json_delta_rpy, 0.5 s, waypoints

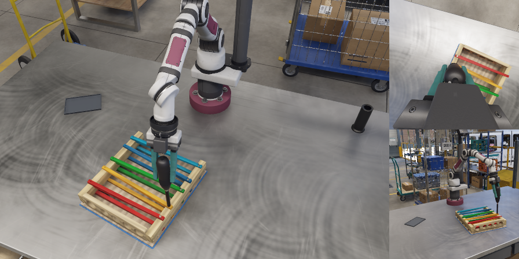R 549 64 974, 30 5 -95, 16 -99 -1, 35. Camera 1027 354 1741, -63 -26 -73, -36 93 -2

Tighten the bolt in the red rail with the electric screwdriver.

{"arm": {"position": {"x": 24.0, "y": -4.7, "z": 15.7}, "rotation": {"roll": -0.1, "pitch": 0.1, "yaw": 0.0}, "grip": 0.00}}
